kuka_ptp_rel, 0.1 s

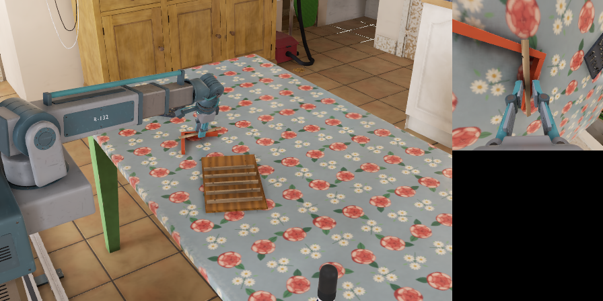R joints -15 81 83 85 26 -73 15, 659 263 34, 4 44 -90, 8 89 44, 18. Torso joints 605. Base. Camera -121 -1232 914, 44 75 -50, 86 -52 -2

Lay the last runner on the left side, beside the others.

PTP_REL {A1 1.12, A2 -0.98, A3 -1.6, A4 -1.6, A5 4.23, A6 0.92, A7 -2.42}
